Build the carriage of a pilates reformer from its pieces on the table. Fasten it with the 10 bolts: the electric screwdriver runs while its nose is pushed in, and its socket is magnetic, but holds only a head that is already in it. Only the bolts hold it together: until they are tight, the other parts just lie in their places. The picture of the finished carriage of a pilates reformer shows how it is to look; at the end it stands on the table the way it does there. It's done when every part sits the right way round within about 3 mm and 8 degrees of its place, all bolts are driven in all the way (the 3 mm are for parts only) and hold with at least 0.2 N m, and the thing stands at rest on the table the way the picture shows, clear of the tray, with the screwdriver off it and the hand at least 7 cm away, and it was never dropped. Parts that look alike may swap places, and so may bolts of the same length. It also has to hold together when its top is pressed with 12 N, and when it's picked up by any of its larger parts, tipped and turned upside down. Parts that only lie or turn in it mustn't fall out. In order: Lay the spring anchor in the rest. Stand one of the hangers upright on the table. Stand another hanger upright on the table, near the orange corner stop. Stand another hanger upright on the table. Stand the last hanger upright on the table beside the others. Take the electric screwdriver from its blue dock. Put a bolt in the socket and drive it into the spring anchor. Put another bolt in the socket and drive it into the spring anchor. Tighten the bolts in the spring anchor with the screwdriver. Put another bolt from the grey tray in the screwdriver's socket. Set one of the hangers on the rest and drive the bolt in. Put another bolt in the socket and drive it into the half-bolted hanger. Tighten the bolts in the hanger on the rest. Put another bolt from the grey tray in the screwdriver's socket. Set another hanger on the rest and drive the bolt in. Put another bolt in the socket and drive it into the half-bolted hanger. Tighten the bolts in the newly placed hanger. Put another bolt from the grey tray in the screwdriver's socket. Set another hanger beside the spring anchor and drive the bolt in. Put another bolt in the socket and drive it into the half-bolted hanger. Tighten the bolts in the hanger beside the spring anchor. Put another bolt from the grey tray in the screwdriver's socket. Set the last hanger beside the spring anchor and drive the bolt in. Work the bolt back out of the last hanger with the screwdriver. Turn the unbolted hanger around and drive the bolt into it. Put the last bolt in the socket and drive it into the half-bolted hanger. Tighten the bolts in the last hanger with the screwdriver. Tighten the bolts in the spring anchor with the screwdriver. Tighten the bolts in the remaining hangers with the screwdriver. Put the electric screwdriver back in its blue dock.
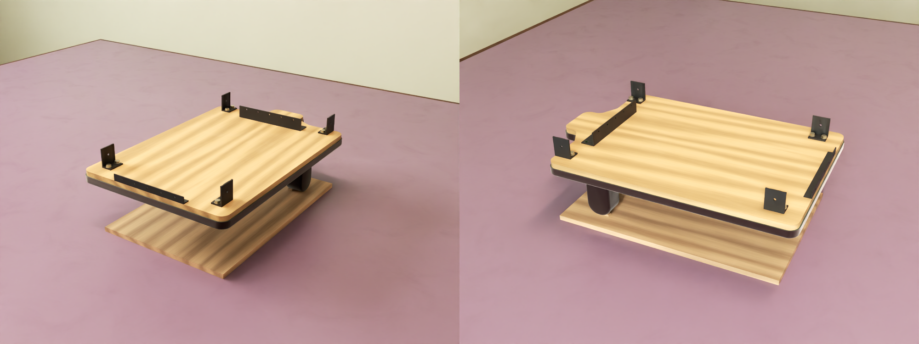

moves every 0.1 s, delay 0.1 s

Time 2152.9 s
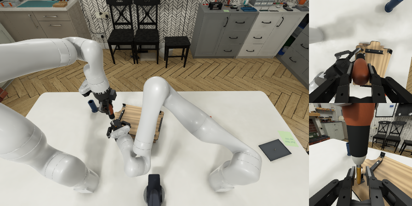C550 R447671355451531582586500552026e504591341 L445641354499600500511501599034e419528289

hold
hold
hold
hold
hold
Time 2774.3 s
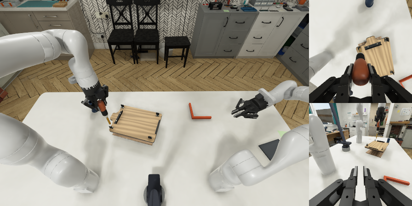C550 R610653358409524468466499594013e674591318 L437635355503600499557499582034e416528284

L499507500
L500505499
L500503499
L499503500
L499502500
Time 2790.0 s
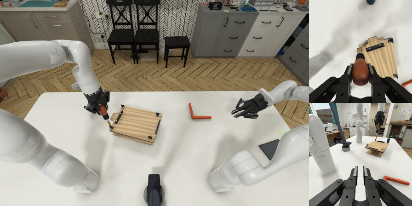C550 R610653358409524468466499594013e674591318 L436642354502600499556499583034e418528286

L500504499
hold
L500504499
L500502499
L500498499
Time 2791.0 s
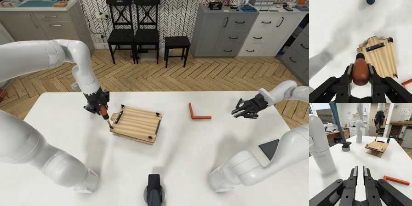C550 R610653358409524468466499594013e674591318 L436642354503600499557499582034e417528286

hold
hold
hold
hold
hold
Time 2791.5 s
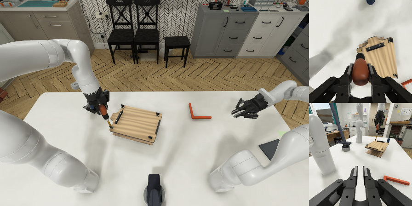C550 R610653358409524468466499594013e674591318 L436642354503600499557499582034e417528285

hold
hold
hold
hold
hold
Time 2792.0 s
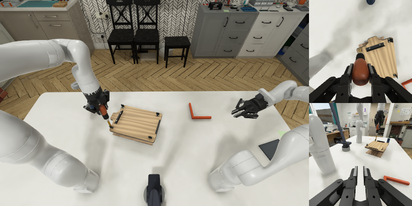C550 R610653358409524468466499594013e674591318 L436641354503600499557499582034e417528285

hold
hold
hold
hold
hold
hold
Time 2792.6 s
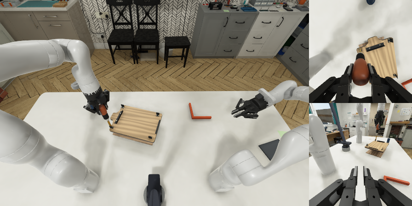C550 R610653358409524468466499594013e674591318 L436641354503600499557499582034e417528285

hold
hold
hold
hold
hold
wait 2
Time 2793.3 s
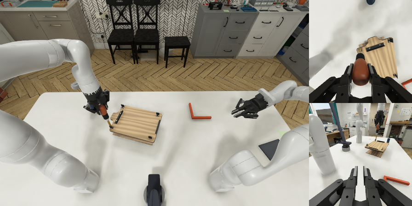C550 R610653358409524468466499594013e674591318 L436641354503600499557499582034e417528285

hold
L500499500
L500502500
L500506500
L500507500
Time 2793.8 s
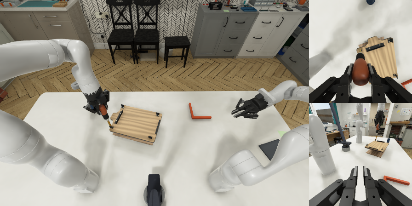C550 R610653358409524468466499594013e674591318 L436641354503600499557499582034e417528286

hold
L500504500
L500505500
hold
hold
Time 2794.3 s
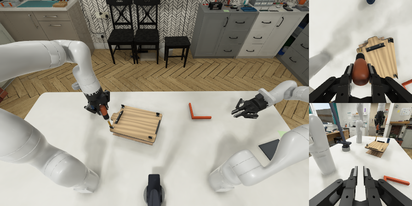C550 R610653358409524468466499594013e674591318 L437643354502600499557500582034e418528287

L500504499
L500505499
hold
hold
L499500499
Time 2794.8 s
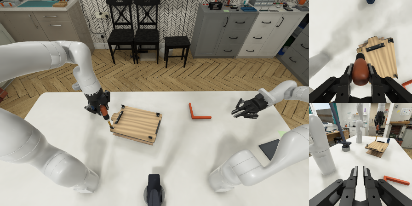C550 R610653358409524468466499594013e674591318 L437643354502600499557499582034e418528287

L499495499
L500495500
L500496500
hold
L500497500
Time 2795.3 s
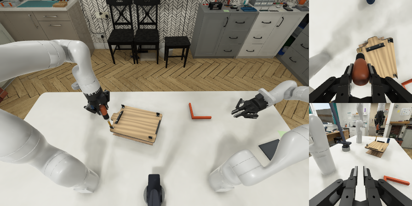C550 R610653358409524468466499594013e674591318 L437642354503600499556499583034e418528286

hold
hold
hold
hold
hold
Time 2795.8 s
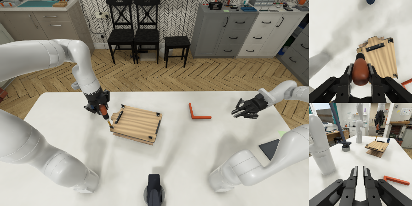C550 R610653358409524468466499594013e674591318 L437642354503600499557499582034e417528286

hold
hold
hold
hold
hold
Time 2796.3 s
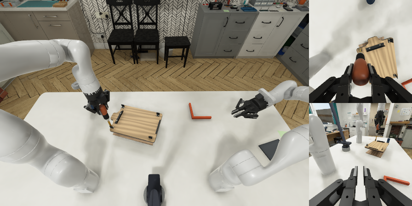C550 R610653358409524468466499594013e674591318 L437642354503600499557499582034e417528286

hold
hold
hold
hold
hold
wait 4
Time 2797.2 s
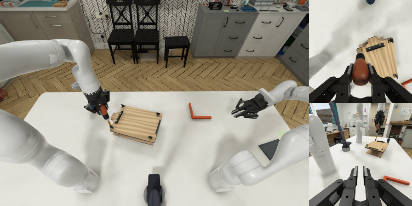C550 R610653358409524468466499594013e674591318 L437642354503600499557499582034e417528286

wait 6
L500499500
L500502500
L501507500
L501508500
hold
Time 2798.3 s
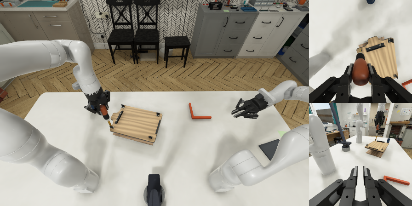C550 R610653358409524468466499594013e674591318 L437643354502600499556500583034e418528287

L500501499
L499498499
L499497499
L500498499
L500498500
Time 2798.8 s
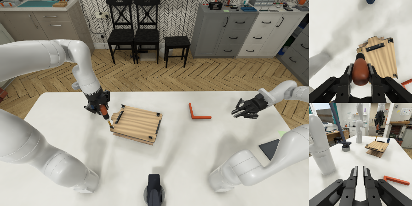C550 R610653358409524468466499594013e674591318 L437642354503600499557499582034e418528286

hold
hold
hold
hold
hold
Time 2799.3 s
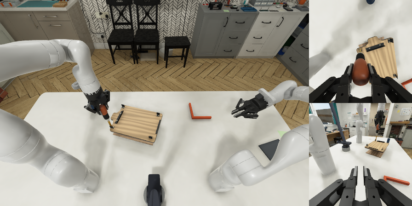C550 R610653358409524468466499594013e674591318 L437642354503600499557499582034e418528286

hold
hold
hold
hold
hold
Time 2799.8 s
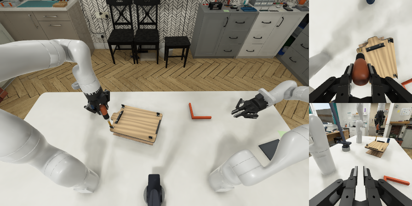C550 R610653358409524468466499594013e674591318 L437642354503600499557499582034e418528286

hold
hold
hold
hold
hold
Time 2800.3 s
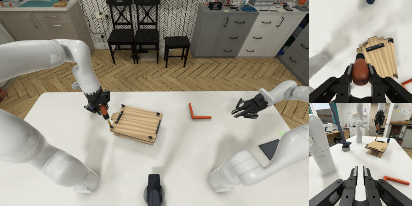C550 R610653358409524468466499594013e674591318 L437642354503600499557499582034e418528286

hold
hold
hold
hold
hold
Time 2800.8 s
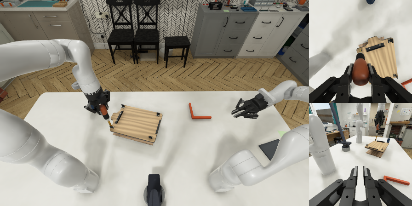C550 R610653358409524468466499594013e674591318 L437642354503600499557499582034e418528286

hold
hold
hold
L500503500
L501507500
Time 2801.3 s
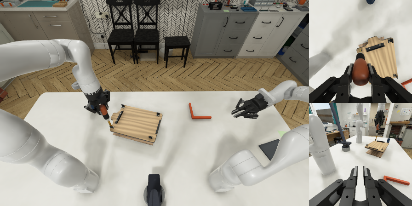C550 R610653358409524468466499594013e674591318 L437642354503600499557499582034e418528286

L501508500
hold
L500501499
L500497499
L500497499
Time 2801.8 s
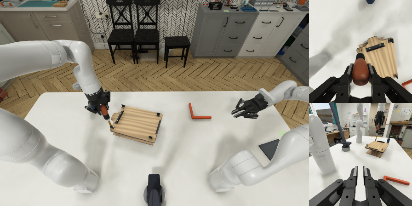C550 R610653358409524468466499594013e674591318 L437643354502600499556499583034e418528287

L500498500
L500498500
hold
hold
hold
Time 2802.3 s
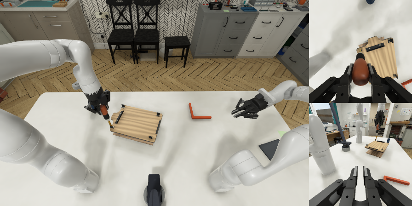C550 R610653358409524468466499594013e674591318 L437642354502600499557499582034e418528286

hold
hold
hold
hold
hold
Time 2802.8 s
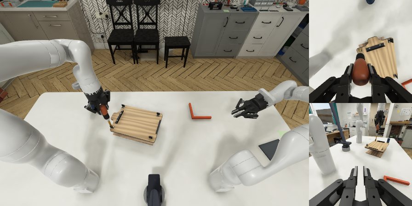C550 R610653358409524468466499594013e674591318 L437642354502600499557499582034e418528286

hold
hold
hold
hold
hold
